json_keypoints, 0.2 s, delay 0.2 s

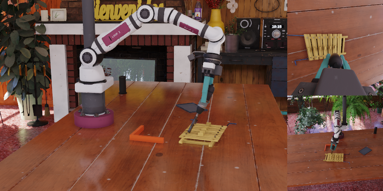R 481 -105 145, -13 -24 -96, -24 -93 26, 33. Camera 556 -1611 514, -20 95 -23, 98 20 -1
{"arm": {"points": [495.9, -76.6, 260.9, 487.1, -80.9, 138.5, 474.4, -130.0, 152.4]}}

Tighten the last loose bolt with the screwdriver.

{"arm": {"points": [499.9, -81.7, 282.8, 493.4, -98.3, 163.7, 488.2, -117.9, 168.5]}}
